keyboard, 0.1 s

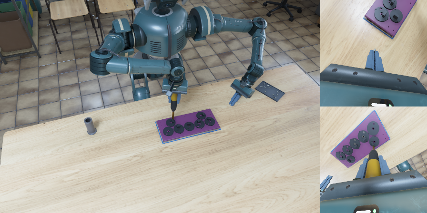R 74 857 755, 1 100 0, -99 1 12, 30. L 396 969 834, -42 85 -32, -61 0 79, 2. Base. Camera 1031, 1 77 64, 100 -1 0

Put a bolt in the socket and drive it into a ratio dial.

R> x30 L> x1
